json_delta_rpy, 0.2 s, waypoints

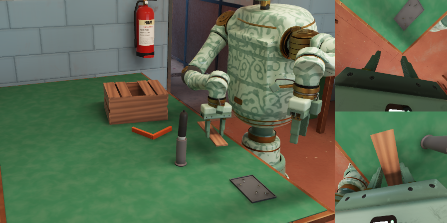R 332 112 103, 0 1 -100, 98 -18 0, 46. L 317 529 277, 0 0 -100, -89 -46 0, 57. Base. Camera 1082 1272 741, -39 -84 -37, -91 42 2

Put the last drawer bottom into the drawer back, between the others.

{"right": {"position": {"x": 0.5, "y": 0.2, "z": 51.6}, "rotation": {"roll": -0.3, "pitch": 0.2, "yaw": 0.0}, "grip": 0.37}, "left": {"position": {"x": 0.1, "y": -0.1, "z": 0.0}, "rotation": {"roll": 0.0, "pitch": -0.1, "yaw": 0.0}}}
